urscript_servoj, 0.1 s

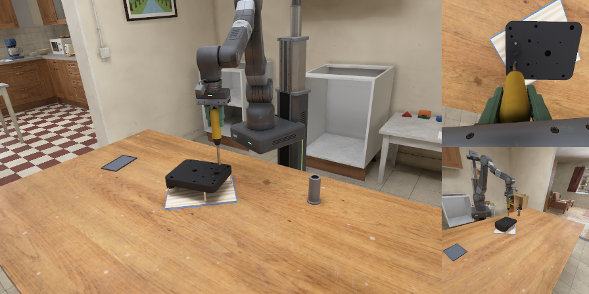R joints -41 29 81 0 71 2, 467 269 274, -2 -1 -100, 63 -77 0, 34. Torso joints 449. Base. Camera 969 1173 630, -45 -80 -40, -85 52 -8
servoj([-0.7174, 0.5106, 1.4135, -0.0051, 1.2396, 0.0304])
rq_move(177)
set_torso([0.449])
set_base([0.000, 0.000, 0.0000])

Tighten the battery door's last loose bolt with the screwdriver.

servoj([-0.7160, 0.5086, 1.3932, -0.0050, 1.2614, 0.0298])
rq_move(200)
set_base([0.000, 0.000, 0.0001])
